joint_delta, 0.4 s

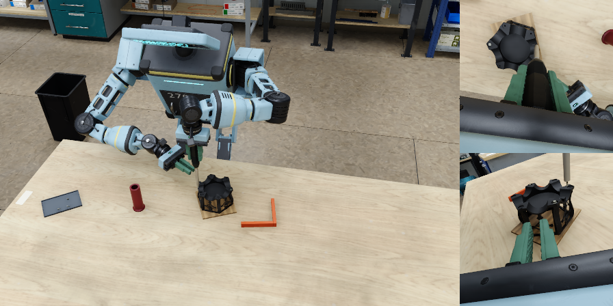R joints 75 34 -86 120 -8 -22 -121, 414 80 854, 39 90 -19, 92 -40 0, 12. L joints 128 32 -83 96 -81 101 -115, 513 143 1016, -1 0 -100, 0 -100 0, 28. Torso joints 382. Base. Camera 1744 590 2098, -75 -19 -64, -23 97 -3

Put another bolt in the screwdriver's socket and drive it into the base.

R497498504494496515502500 L488510493464478496450472 B500500500
